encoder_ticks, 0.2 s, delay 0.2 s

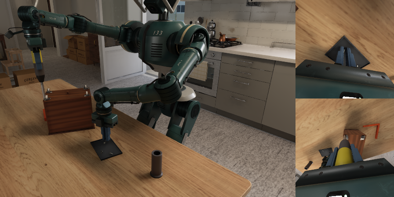R joints 105 21 -94 52 -80 100 41, 600 -190 346, 0 0 -100, -17 -99 0, 37. L joints 67 21 -95 89 -111 77 92, 434 52 27, -1 0 -100, -36 93 1, 9. Torso joints 409. Base. Camera 881 823 577, -62 -68 -38, -74 67 1
3241,2291,983,2636,1136,3186,2510,37,2814,2285,972,3058,781,2928,3100,9,409,0,0,2048

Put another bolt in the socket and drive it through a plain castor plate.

3242,2291,984,2637,1136,3187,2511,1,2808,2285,964,3042,774,2909,3050,9,410,0,0,2048
